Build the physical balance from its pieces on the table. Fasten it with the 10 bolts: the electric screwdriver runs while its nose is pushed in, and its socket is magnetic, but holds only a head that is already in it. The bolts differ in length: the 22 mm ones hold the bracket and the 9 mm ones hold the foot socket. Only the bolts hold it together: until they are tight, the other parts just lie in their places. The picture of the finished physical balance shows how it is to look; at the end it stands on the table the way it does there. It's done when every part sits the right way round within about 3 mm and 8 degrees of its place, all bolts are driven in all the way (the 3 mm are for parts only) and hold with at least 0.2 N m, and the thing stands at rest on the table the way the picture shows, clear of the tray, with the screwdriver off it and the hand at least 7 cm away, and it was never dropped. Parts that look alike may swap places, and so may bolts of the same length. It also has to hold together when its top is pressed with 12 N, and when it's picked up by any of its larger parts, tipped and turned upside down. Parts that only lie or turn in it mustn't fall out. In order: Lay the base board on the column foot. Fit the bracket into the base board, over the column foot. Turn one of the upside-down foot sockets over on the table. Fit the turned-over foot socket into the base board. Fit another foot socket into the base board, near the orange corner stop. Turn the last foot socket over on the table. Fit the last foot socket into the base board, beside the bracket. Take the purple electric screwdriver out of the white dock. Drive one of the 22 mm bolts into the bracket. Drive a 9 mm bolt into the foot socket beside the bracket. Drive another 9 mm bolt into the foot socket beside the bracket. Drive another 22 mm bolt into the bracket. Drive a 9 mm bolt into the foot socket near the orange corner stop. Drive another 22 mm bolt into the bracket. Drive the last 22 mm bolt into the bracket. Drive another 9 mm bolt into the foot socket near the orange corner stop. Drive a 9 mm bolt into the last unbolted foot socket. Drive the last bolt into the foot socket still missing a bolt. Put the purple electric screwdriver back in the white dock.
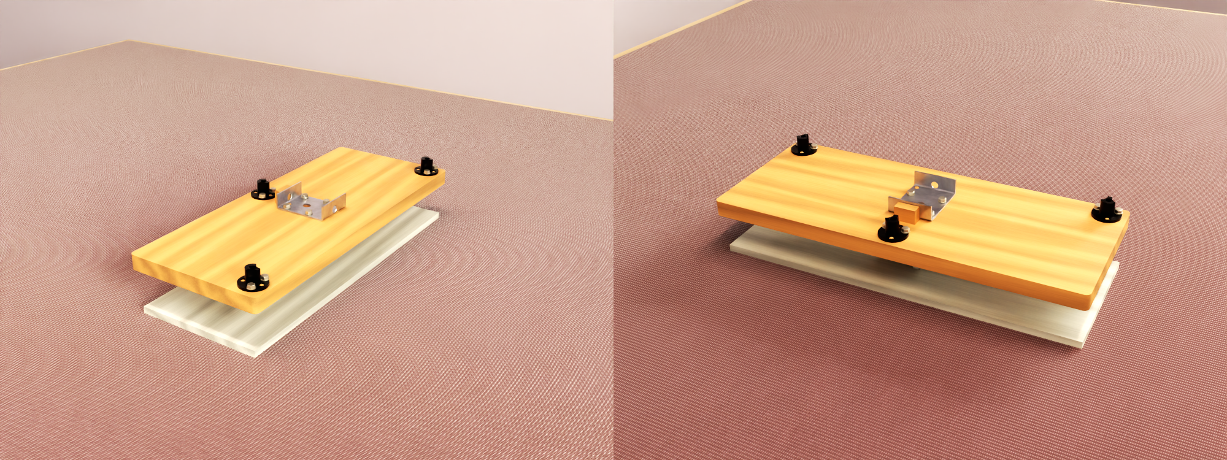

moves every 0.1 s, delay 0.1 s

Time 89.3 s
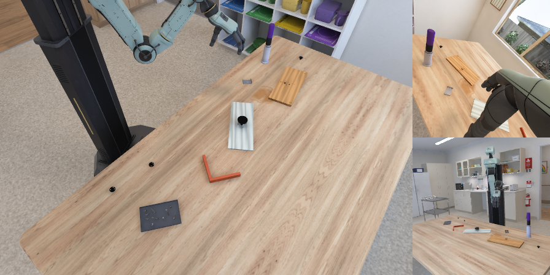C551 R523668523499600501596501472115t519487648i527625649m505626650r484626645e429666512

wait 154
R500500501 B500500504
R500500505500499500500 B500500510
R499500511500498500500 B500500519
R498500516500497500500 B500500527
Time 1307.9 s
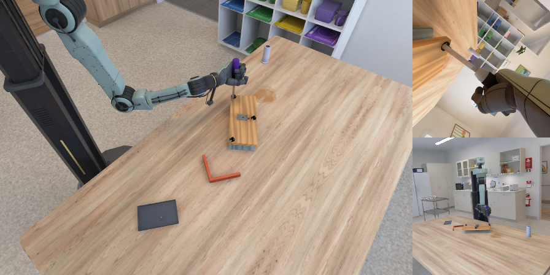C551 R550685488599503490510501599000t544576623i527549578m507548577r486545571e407700467

hold
hold
hold
hold
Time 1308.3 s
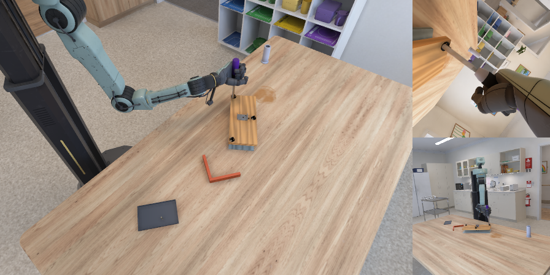C551 R550685488599503490510501599000t544576623i527549578m507548577r486545571e407700467

Rr500502497
Rm501508495
hold
hold
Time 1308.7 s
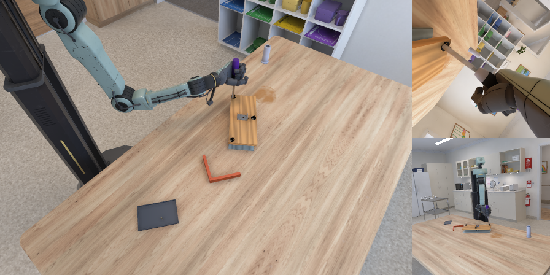C551 R550685488599503490510501599000t544576623i527549578m507548577r486545571e407700467

hold
hold
hold
Ri501507492r501503497
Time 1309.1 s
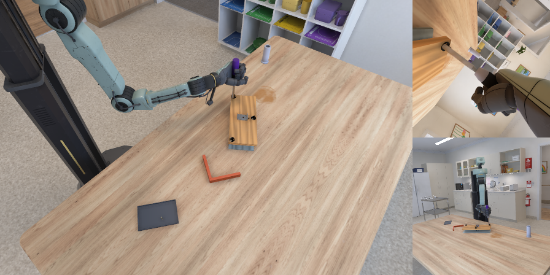C551 R550685488599503490510501599000t544576623i527549578m507548577r486545571e407700467

hold
Rm500508495
hold
hold
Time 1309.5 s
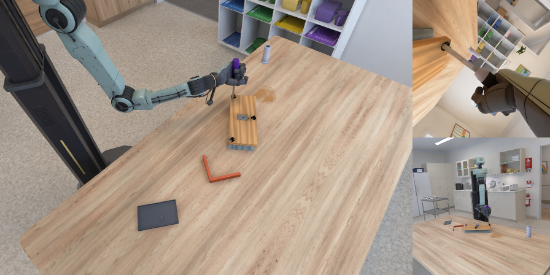C551 R550685488599503490510501599000t544576623i527549578m507548577r487545571e407700467

Rr499502497
Rm499508496
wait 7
Rm500508495
Ri501507493
hold
hold
hold
hold
Rm501508496
hold
Rr500503497
hold
hold
hold
Rm500508495
hold
